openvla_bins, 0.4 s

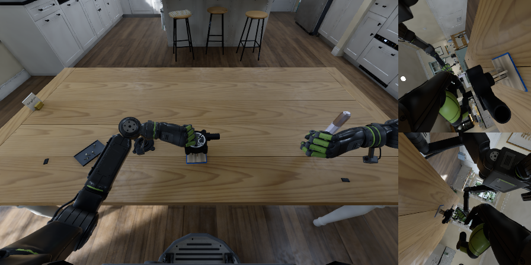R 331 20 519, -69 -28 67, -68 57 -46, 10, tips 18 29 106, 18 64 108, 6 43 74, -10 41 66, -21 39 59. L -21 -4 616, 65 -30 70, -73 -53 44, 3, tips 18 -34 106, 18 -60 108, 7 -45 63, -10 -43 56, -22 -42 51. Base. Head 0 50. Camera 602, 0 -64 -77

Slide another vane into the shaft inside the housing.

128 128 128 128 128 128 25 128 128 128 128 128 128 128 128 128 128 128 128 128 128 128 129 132 133 130 129 127 0 128 128 128 128 128 128 128 128 128 128 128 128 128 128 128 128 128 128 128 128
